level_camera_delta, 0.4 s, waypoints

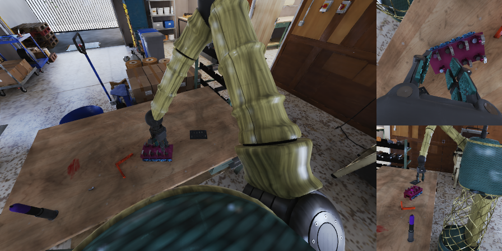R -171 658 450, 0 100 0, -78 0 62, 44. Base. Head -27 47. Camera 1618, 0 73 68, 100 0 0

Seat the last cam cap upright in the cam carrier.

R450500482500490499500 B500500595
